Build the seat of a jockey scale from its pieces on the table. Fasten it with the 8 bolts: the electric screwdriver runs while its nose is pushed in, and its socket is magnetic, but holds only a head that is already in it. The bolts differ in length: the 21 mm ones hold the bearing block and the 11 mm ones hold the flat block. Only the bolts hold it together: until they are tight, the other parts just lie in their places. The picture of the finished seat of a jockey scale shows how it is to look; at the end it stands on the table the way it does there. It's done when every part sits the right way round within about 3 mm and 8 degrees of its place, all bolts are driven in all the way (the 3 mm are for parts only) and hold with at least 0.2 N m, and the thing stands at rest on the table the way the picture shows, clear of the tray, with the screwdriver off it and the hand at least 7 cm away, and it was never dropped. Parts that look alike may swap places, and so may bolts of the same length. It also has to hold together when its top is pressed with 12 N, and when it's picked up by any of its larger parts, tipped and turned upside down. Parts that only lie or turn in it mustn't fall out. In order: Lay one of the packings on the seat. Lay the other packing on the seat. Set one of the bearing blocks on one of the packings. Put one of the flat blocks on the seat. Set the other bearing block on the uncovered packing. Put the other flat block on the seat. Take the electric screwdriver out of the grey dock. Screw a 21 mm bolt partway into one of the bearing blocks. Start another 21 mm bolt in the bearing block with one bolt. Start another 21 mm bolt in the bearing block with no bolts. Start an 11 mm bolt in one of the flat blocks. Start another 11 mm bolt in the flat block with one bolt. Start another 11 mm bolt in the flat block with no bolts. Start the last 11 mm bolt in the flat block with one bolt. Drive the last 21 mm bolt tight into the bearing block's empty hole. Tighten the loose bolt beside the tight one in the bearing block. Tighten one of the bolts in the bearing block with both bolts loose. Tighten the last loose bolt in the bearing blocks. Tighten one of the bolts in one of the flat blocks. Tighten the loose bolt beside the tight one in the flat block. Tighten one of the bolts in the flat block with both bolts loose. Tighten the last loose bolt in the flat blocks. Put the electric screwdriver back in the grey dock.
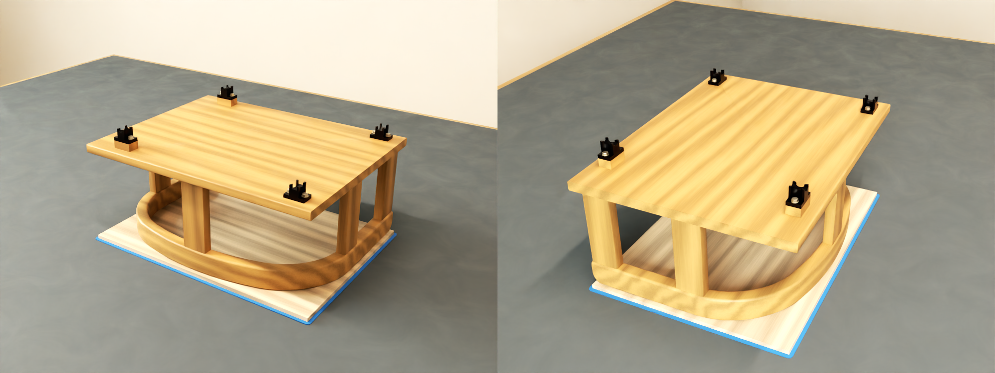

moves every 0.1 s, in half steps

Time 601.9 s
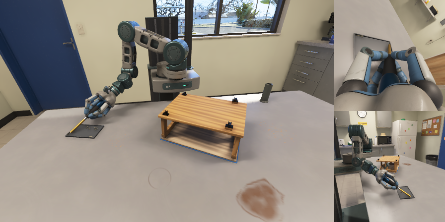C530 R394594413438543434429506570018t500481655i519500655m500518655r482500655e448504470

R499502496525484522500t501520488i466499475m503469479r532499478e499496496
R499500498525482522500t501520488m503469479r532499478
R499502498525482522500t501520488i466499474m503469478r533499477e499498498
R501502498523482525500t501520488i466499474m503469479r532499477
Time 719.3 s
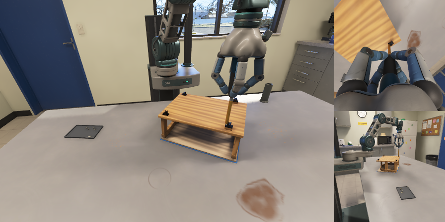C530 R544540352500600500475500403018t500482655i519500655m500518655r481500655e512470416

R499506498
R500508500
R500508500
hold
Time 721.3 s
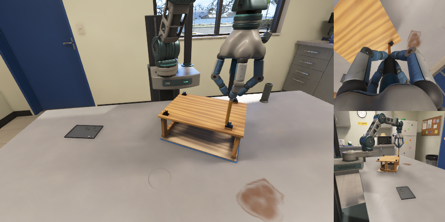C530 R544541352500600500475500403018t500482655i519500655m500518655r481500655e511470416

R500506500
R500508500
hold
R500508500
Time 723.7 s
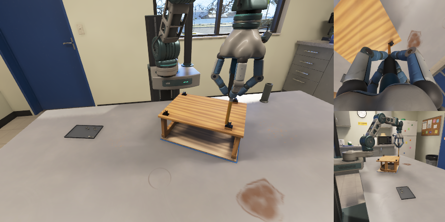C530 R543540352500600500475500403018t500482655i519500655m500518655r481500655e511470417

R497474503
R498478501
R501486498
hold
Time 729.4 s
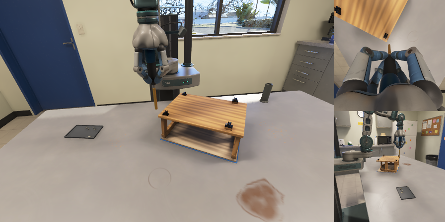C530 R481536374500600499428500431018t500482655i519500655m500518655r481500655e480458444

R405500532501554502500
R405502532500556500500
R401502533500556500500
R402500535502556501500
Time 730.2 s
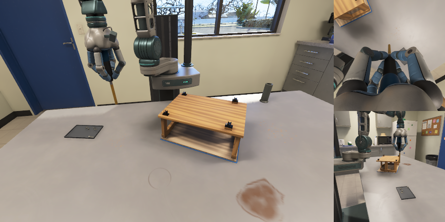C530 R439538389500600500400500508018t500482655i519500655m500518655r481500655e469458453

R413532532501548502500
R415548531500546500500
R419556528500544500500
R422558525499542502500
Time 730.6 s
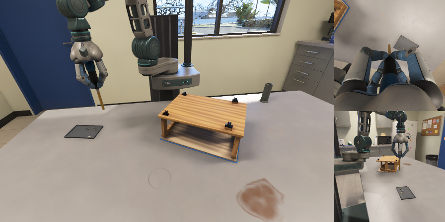C530 R421549396501600500409501542018t500482655i519500655m500518655r481500655e462459451

R424560527499542502500
R423560529501542502500
R424558527501542502500
R426556526499542502500
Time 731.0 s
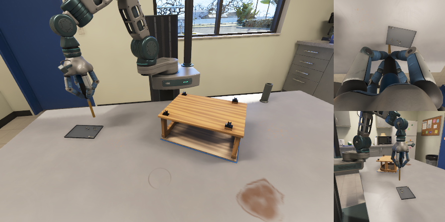C530 R404562402500600500427500568018t500482655i519500655m500518655r481500655e451461446

R428556524499540502500
R441550520500534500500
R458542513500524500500m500468477
R477526506499512502500
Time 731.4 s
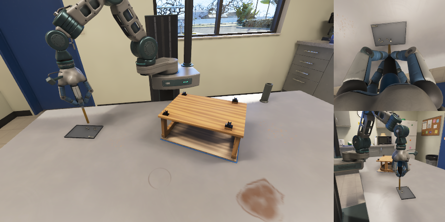C530 R393573406501600500444500583018t500482655i519500655m500518655r481500655e440466443

R491510505
R499502502
hold
hold
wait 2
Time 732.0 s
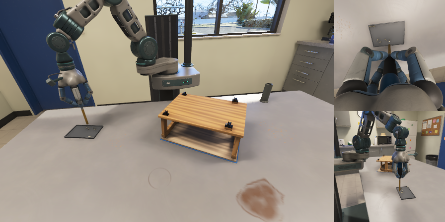C530 R392574407500600500444500583018t500482655i519500655m500518655r481500655e439467443

hold
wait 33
R501498496
R499498490
R498502484
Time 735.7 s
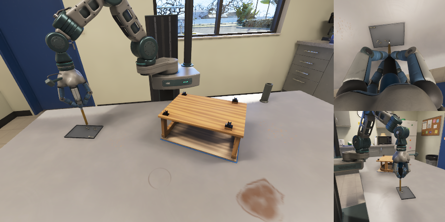C530 R392574405500600500444500583018t500482655i519500655m500518655r481500655e439467442

R497508482
R499508488
R500504494
hold
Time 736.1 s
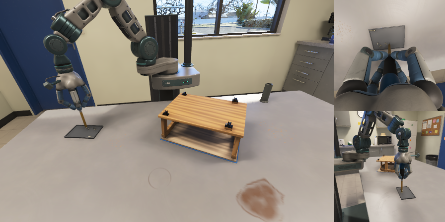C530 R391575403500600500444500583018t500482655i519500655m500518655r481500655e437469440

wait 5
R500500500
R500502500
R500504500
hold
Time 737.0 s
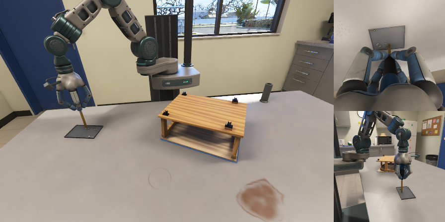C530 R391576403500600500444500583018t500482655i519500655m500518655r481500655e437469440

R501502502
hold
hold
hold
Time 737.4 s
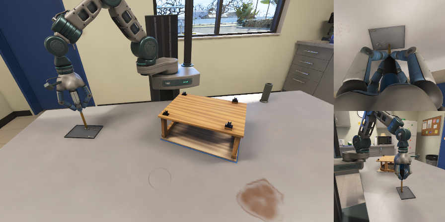C530 R391576403500600500444500583018t500482655i519500655m500518655r481500655e437469440

hold
R500502500
hold
hold
hold
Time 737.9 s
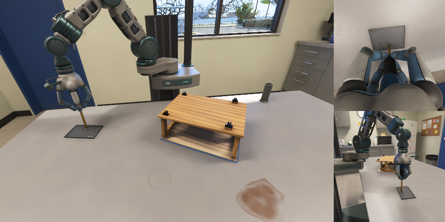C530 R391576403500600500444500583018t500482655i519500655m500518655r481500655e437469440

hold
hold
hold
Re509502487
R497502497500504500500
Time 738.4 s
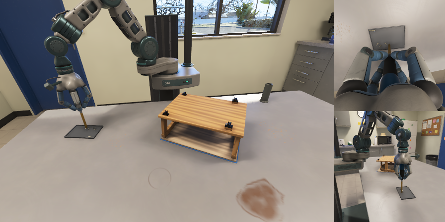C530 R391576403500600499444500583018t500482655i519500655m500518655r481500655e438469439

R494502491502510499500
R484502488502516499500
R477500484501524502500
R475500478501528502500
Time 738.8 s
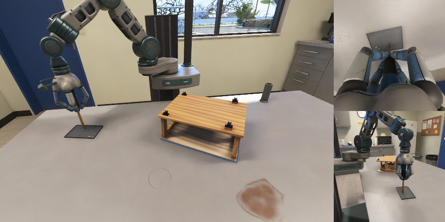C530 R389576401500600501455500589018t500482655i519500655m500518655r481500655e436471436

R475502476500528500500
R475502478498528501500
R475502478499528502500
R475502478501528502500
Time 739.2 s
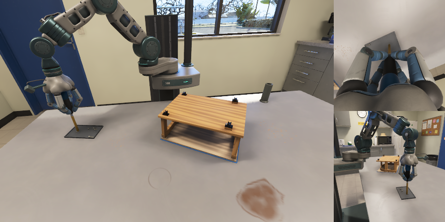C530 R383576396500600500475500597018t500482655i519500655m500518655r481500655e433475433

R473502478500528500500
R474502480498526501500
R476502482499522502500
R481502484501516502500
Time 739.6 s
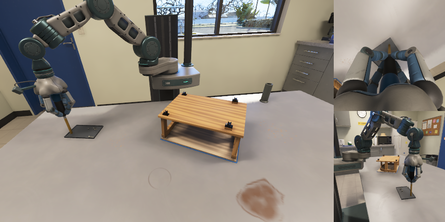C530 R378577391500600500494500600018t500482655i519500655m500518655r481500655e429480430

R488502487
R491498490
R494492493r535500474
R497486497
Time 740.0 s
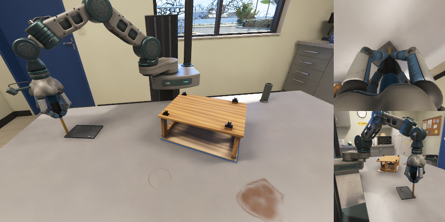C530 R376576389500600501497499600018t500482655i519500655m500518655r481500655e428482429

R500484500
R501488502497500503500
R505494505495500505500
R514496515488500509500
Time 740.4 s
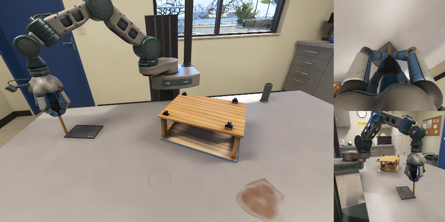C530 R376574389498600499497501600018t500482655i519500655m500518655r481500655e430480430

R524498529478500518500
R531498537473498524500
R537500538472498526500
R537506538472498526500
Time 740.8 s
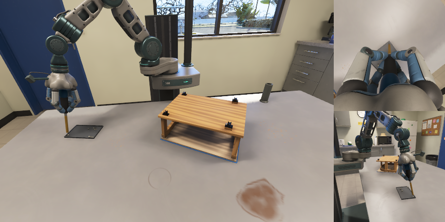C530 R382574396482596481494519598018t500482655i519500655m500518655r481500655e441468440

R535510538472498526500
R533516539470498527500
R533522537470498527500
R527522530475500521500
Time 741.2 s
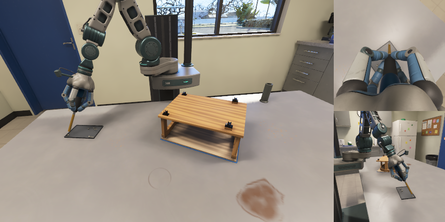C530 R389578403463584460487538592018t500482655i519500655m500518655r481500655e446463448

R518516522481502515500
R514514513487500512500e481516505
R514514513489500511500e489526505
R516512512487500512500e484532517
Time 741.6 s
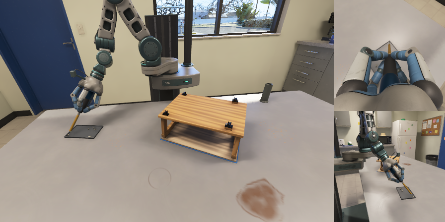C530 R392581406454574451483547587018t500482655i519500655m500518655r481500655e442466450

R515520519483500513500e463552541
R517528524478500518500e441584572
R517532524475500521500e444618598
R515534525471500524500e471642607
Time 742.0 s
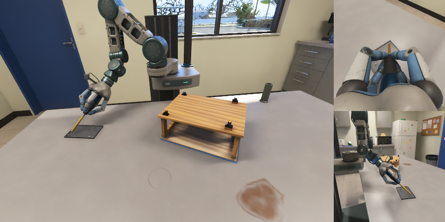C530 R396586410446559441476557579017t500482655i519500655m500518655r481500655e432483464

R512532522477500521500
R509520512485500514500
R505510505492500508500
hold
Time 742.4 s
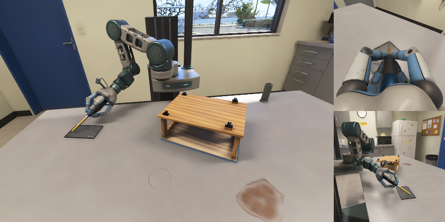C530 R398591413439545434469563572017t500482655i519500655m500518655r481500655e432503477

R501500502
hold
hold
hold
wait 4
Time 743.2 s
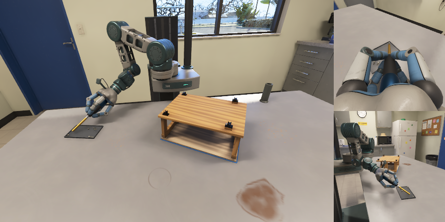C530 R398591413439545434469563571017t500482655i519500655m500518655r481500655e432504478

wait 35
R500500500
R499502496
R496504495e503500489
R494506493
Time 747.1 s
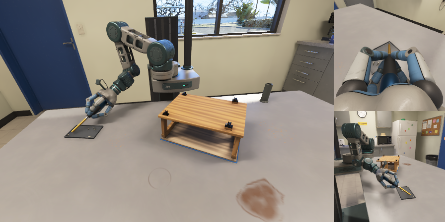C530 R397592412439545434469563571017t500482655i519500655m500518655r481500655e432504476

R494504493e504500484
R494504493
R496506493
R494504493
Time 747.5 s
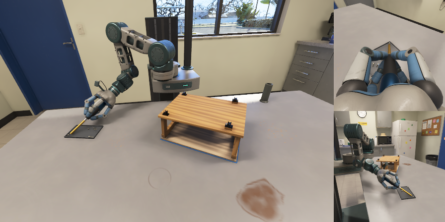C530 R396594411439544434469563571017t500482655i519500655m500518655r481500655e432505474

R493502496
R495502495m500468478
R496502493
R496502495
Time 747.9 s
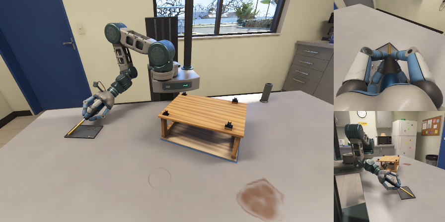C530 R394594409439544434469563571017t500482655i519500655m500518655r481500655e431506472

R497502497
R497502497
R496502495
R495502495
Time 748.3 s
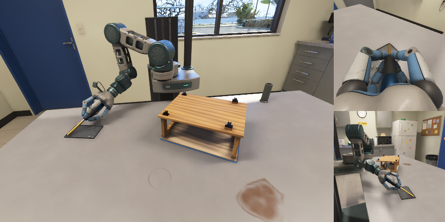C530 R394594409439544434469563571017t500482655i519500655m500518655r481500655e430506471

R495502495
hold
hold
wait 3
R497500497
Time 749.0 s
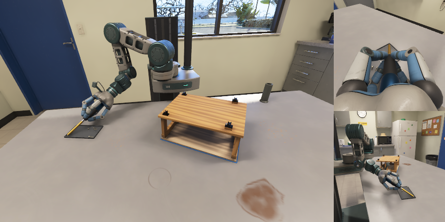C530 R393594409439544434469563571017t500482655i519500655m500518655r481500655e430506471

hold
R497500497
hold
hold
hold
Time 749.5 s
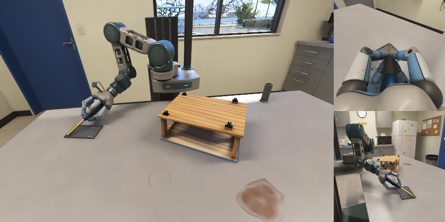C530 R393594409439544434469563571017t500482655i519500655m500518655r481500655e430505471

hold
hold
R497500497508494508500
R497500497517488518500
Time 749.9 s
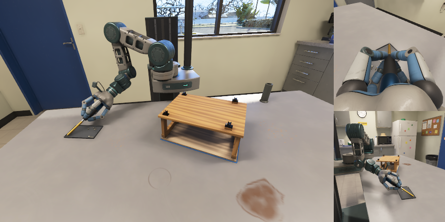C530 R393594408440544434464559572017t500482655i519500655m500518655r481500655e430505471

R497500497523484525500
R498502499524484527500
R498502499523484525500
R498500499523484525500
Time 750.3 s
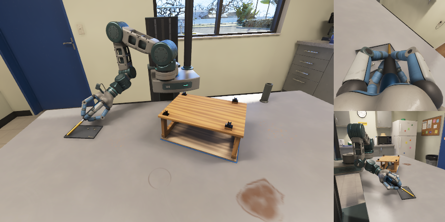C530 R393594408439544434446538575017t500482655i519500655m500518655r481500655e434504469

R497500497526484526500
R499500496526484526500
R498502499523484525500
R498502499523484525500
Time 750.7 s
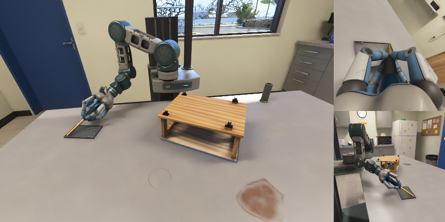C530 R393594408439544434432514572017t500482655i519500655m500518655r481500655e437504468

R497500497524484527500
R497500497526484526500
R495500497526484526500
R496500499524484527500
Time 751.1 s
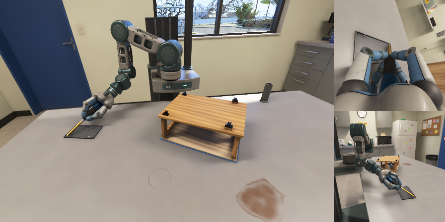C530 R393594408439544434423487563017t500482655i519500655m500518655r481500655e441503466

R498502499523484525500
R498502499523484525500
R498502499524484527500
R498502499524484527500
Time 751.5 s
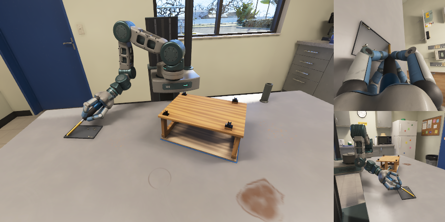C530 R393594408439543433421463549017t500482655i519500655m500518655r481500655e444504466

R498500499526486526500
R498500499526486526500
R496500499524484527500
R496500499523484525500
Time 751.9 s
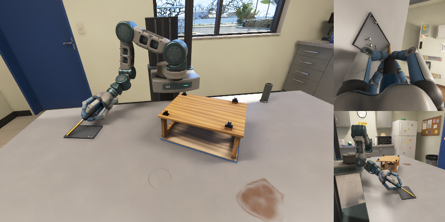C530 R393594408438542433426441531017t500482655i519500655m500518655r481500655e447505465

R498498499517490516500
R497496497
hold
R498496499
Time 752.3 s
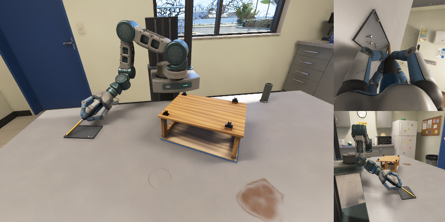C530 R393593408438543434428436526017t500482655i519500655m500518655r481500655e448504465

R499496498
R499496498
R499496498
R499494498
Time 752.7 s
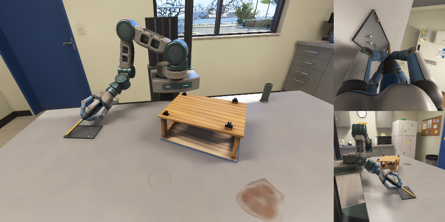C530 R393593408438543434428436526017t500482655i519500655m500518655r481500655e448503464

R502494501
R505496505
R506496509
R507494511
